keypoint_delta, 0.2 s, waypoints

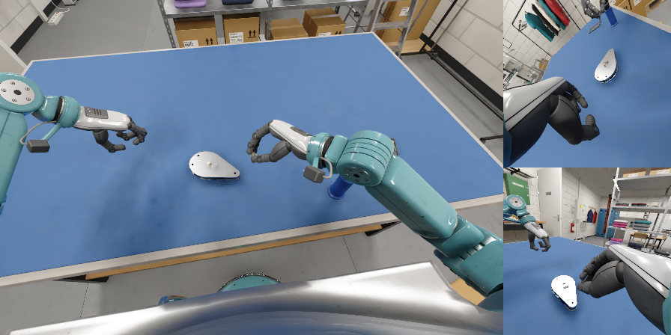R 6 374 268, -67 74 -1, -32 -27 91, 5, tips 15 38 124, 21 57 125, 4 58 125. L -324 432 335, 0 100 0, -88 0 -48, 9, tips 17 -30 107, 18 -64 108, 7 -44 74. Base. Head -8 58. Camera 1295, 0 85 53, 100 0 0

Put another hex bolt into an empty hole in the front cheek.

R489552498457454526472459521t500503500i501499499m500499499 L500500499504500503495500499t500500499i500500500m500500499 B500499500 E502499
